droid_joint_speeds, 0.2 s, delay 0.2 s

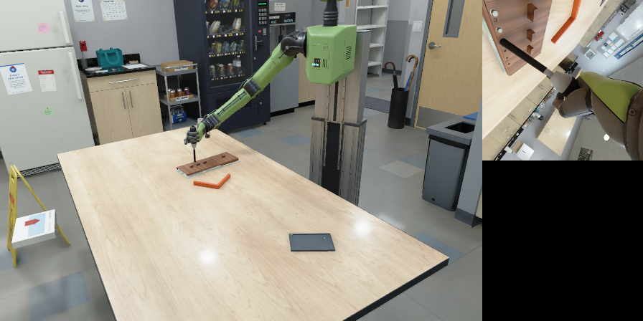R joints -9 47 56 39 -49, 476 -573 162, 84 -55 -2, 54 83 -14, 0, tips 35 64 102, 20 38 67, 5 37 66, -10 35 60. Torso joints 806. Base. Camera 1658 735 778, -72 -57 -40, -61 80 -4

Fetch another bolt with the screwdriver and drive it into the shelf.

[-0.02, -0.15, 0.26, -0.45, -0.64, 1.00, 0.000, 0.000, 0.000, 0.000, 0.000, 0.000, 0.000, 0.000, 0.000, 0.000, 0.000, 0.000, 0.028, 0.000, 0.000, 0.00]
